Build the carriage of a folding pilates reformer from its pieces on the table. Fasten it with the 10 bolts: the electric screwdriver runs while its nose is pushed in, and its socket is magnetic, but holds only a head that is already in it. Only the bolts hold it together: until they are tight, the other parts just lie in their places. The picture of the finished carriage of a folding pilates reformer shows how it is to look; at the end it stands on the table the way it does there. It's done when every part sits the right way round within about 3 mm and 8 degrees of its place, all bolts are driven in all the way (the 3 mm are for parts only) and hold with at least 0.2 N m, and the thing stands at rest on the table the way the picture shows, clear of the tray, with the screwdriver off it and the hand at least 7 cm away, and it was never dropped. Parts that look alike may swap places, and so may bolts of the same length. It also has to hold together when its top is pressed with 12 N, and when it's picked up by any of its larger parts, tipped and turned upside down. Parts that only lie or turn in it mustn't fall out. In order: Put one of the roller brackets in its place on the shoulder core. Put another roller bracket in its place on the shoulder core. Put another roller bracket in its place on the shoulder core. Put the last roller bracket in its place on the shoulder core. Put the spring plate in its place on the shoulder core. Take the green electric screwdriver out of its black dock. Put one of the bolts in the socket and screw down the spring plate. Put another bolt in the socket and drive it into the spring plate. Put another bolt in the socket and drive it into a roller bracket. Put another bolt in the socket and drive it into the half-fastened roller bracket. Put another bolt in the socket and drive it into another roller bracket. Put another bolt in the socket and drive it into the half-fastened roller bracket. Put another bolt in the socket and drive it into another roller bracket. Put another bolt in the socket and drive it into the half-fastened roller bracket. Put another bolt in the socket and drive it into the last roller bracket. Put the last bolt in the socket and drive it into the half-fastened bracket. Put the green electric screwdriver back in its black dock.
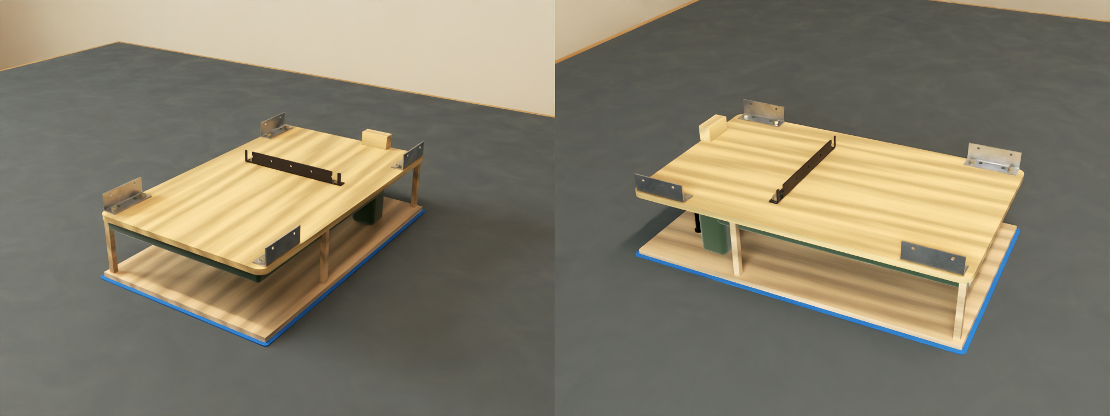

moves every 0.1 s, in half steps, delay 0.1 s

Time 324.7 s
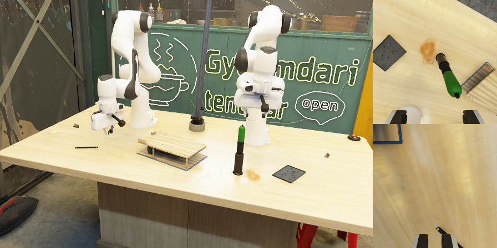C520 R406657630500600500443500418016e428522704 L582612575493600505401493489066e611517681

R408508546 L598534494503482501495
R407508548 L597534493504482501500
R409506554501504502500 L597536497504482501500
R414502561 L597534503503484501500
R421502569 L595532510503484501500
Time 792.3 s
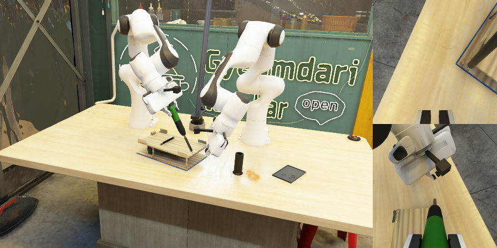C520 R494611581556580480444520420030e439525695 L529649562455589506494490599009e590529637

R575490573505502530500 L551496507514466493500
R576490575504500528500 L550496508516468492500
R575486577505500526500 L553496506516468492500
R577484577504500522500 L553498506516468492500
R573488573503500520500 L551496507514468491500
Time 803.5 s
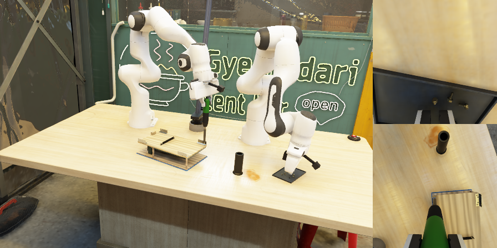C520 R530613619518597485438500422030e449521710 L629679577491599506447500415009e609532629

R501504502 L500506500
L500504500
R500504500
R500504500 L500502500
R498504501 L500502500
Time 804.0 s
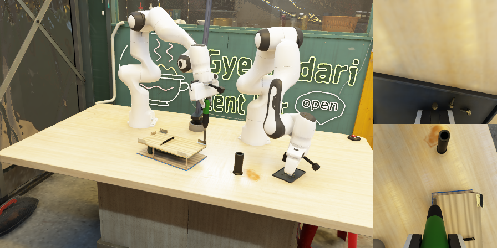C520 R530614620518597485438500422030e449521709 L629680577491599506447500415009e610533628

R498502501 L500502500
hold
hold
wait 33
R501498502 L500500500500500500491
R504500505
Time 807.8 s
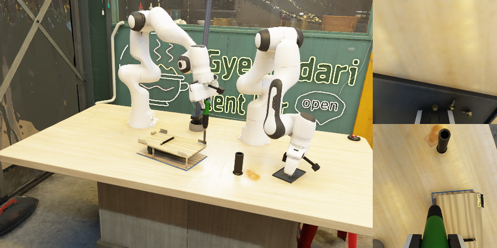C520 R530615620519597485438500422030e449521709 L629681577491599506447500415009e610533627

hold
R503500503
R499500498
R498502494
R495502493
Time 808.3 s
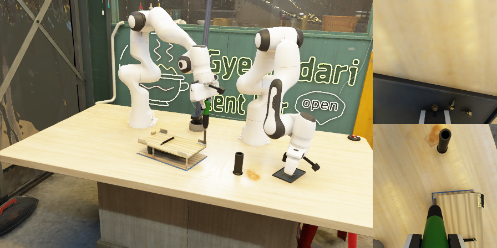C520 R531615620518597485438500422030e449521709 L629681577491599506447500415002e610533627

R494502494
hold
R500500500
R504502505
R505502507
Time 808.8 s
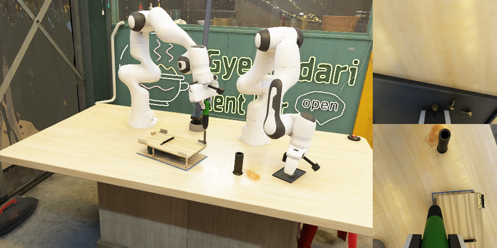C520 R530615619519597486438501422030e449521708 L629681577491599506447500415002e610533627

hold
R497502499
R496502495
R495502493
R499502496
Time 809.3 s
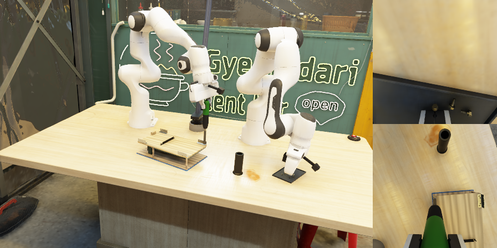C520 R530615619519597486438501422030e449521709 L629681577491599506447500415002e610533627

R503502501
R504502505
R501502504
R497504499
R497506499
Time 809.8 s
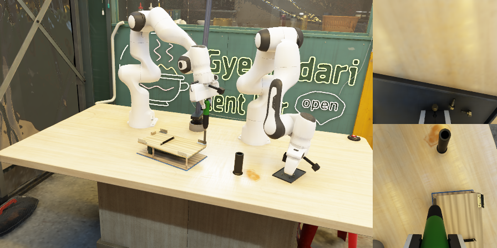C520 R530615620518597485438500422030e449521709 L629681577491599506447500415002e610533627

hold
R500508500
hold
R500510500
hold
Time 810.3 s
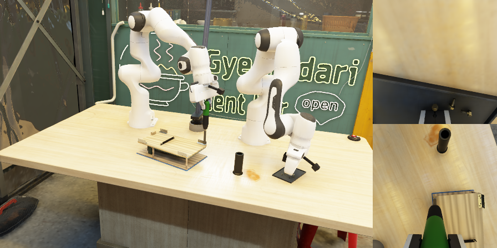C520 R530616620519597486438500422030e450521708 L629681577491599506447500415002e610533627

R498510501
hold
hold
hold
hold
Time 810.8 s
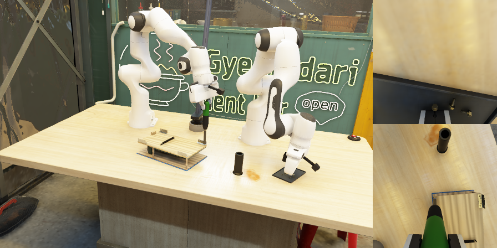C520 R530616620519597485438500422030e450521708 L629681577491599506447500415002e610533627

hold
hold
hold
hold
R500508500
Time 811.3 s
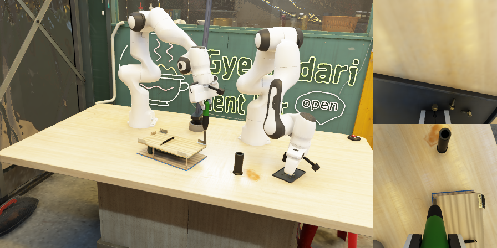C520 R530616620519597485438500422030e450521708 L629681577491599506447500415002e610533627

hold
hold
hold
R498508501
hold
